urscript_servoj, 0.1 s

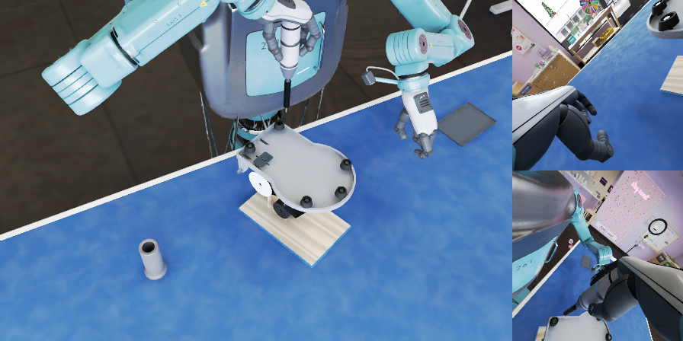R joints 105 49 -56 128 119 -76 7, 313 -94 399, -5 7 -100, 15 99 6, 27, tips 7 28 123, 25 68 125, 6 71 125. L joints 46 36 -47 133 24 -103 59, 448 155 143, 0 0 -100, -100 0 0, 21, tips 17 -22 106, 17 -72 108, 7 -43 74. Torso joints 270. Base. Camera 963 -477 980, -56 28 -78, 44 90 0
servoj([1.8406, 0.8602, -0.9717, 2.2409, 2.0738, -1.3308, 0.1302]) # right
rq_move(184) # right
set_thumb([0.007, 0.028, 0.123]) # right
set_index([0.025, 0.068, 0.125]) # right
set_middle([0.006, 0.071, 0.125]) # right
servoj([0.8020, 0.6320, -0.8260, 2.3221, 0.4198, -1.8057, 1.0364]) # left
rq_move(199) # left
set_thumb([0.017, -0.022, 0.106]) # left
set_index([0.017, -0.072, 0.108]) # left
set_middle([0.007, -0.043, 0.074]) # left
set_torso([0.270])
set_base([0.000, 0.000, 0.0000])

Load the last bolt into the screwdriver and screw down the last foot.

servoj([1.8192, 0.8624, -0.9387, 2.2288, 2.1431, -1.3746, 0.0123]) # right
rq_move(224) # right
set_thumb([0.011, 0.045, 0.119]) # right
set_index([0.024, 0.061, 0.123]) # right
set_middle([0.006, 0.062, 0.122]) # right
servoj([0.8023, 0.6315, -0.8262, 2.3219, 0.4200, -1.8068, 1.0365]) # left
set_thumb([0.016, -0.021, 0.106]) # left
set_index([0.016, -0.072, 0.107]) # left
set_middle([0.006, -0.043, 0.075]) # left
